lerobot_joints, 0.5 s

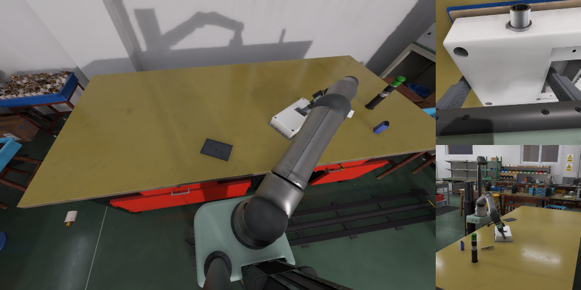R joints 46 64 -10 46 37 69 88, 583 -497 41, 38 20 -90, -48 88 -1, 110. Torso joints 406. Base. Camera 2 139 645, 55 -9 -83, -16 -99 0
{"j1.pos": 45.9, "j2.pos": 64.4, "j3.pos": -10.5, "j4.pos": 45.7, "j5.pos": 37.1, "j6.pos": 68.9, "j7.pos": 88.0, "grip.pos": 100, "t1.pos": 405.6, "forward.pos": 0.0, "left.pos": 0.0, "turn_left.pos": 0.0}

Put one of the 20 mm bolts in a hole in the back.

{"j1.pos": 46.0, "j2.pos": 63.6, "j3.pos": -10.4, "j4.pos": 46.3, "j5.pos": 37.1, "j6.pos": 68.6, "j7.pos": 87.4, "grip.pos": 100, "t1.pos": 405.8, "forward.pos": 0.0, "left.pos": -0.2, "turn_left.pos": 0.0}
